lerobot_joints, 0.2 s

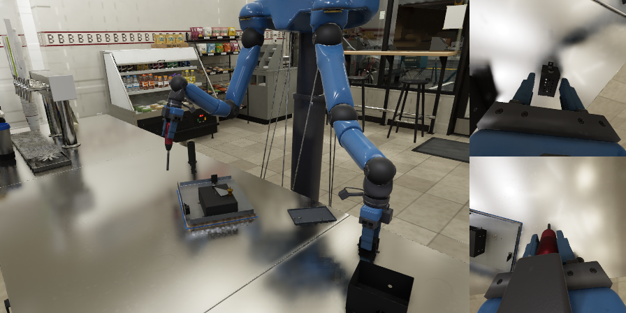R joints 0 20 105 0 -105 0, 597 -217 210, 34 -1 -94, -1 -100 0, 36. L joints 51 37 46 0 -83 48, 433 648 31, -1 0 -100, -99 -15 1, 50. Torso joints 692. Base. Camera 1239 996 597, -60 -72 -35, -76 65 -3
{"right_j1.pos": -0.2, "right_j2.pos": 20.2, "right_j3.pos": 105.0, "right_j4.pos": -0.5, "right_j5.pos": -105.4, "right_j6.pos": 0.3, "right_grip.pos": 38, "left_j1.pos": 50.6, "left_j2.pos": 37.1, "left_j3.pos": 46.1, "left_j4.pos": -0.2, "left_j5.pos": -83.3, "left_j6.pos": 48.2, "left_grip.pos": 53, "t1.pos": 691.9, "forward.pos": 0.0, "left.pos": 0.0, "turn_left.pos": 0.0}

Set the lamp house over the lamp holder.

{"right_j1.pos": -0.2, "right_j2.pos": 20.2, "right_j3.pos": 105.2, "right_j4.pos": -0.5, "right_j5.pos": -105.5, "right_j6.pos": 0.3, "right_grip.pos": 0, "left_j1.pos": 50.6, "left_j2.pos": 37.1, "left_j3.pos": 46.2, "left_j4.pos": -0.3, "left_j5.pos": -83.4, "left_j6.pos": 48.3, "left_grip.pos": 11, "t1.pos": 692.0, "forward.pos": 0.0, "left.pos": -0.2, "turn_left.pos": 0.0}
